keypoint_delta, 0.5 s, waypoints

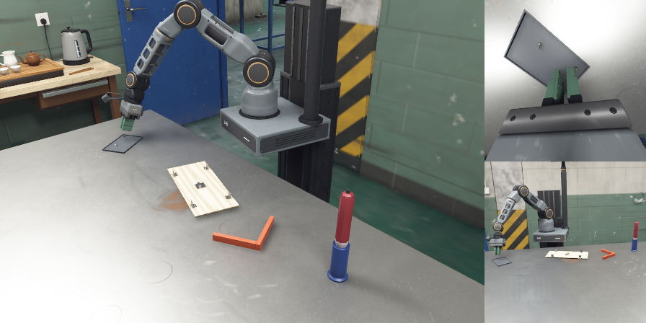R -471 663 1563, -32 93 -20, -51 1 86, 10. Base. Camera 1477, -1 47 88, 100 2 0

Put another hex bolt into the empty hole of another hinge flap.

R511513543498490475485489477 B500500500
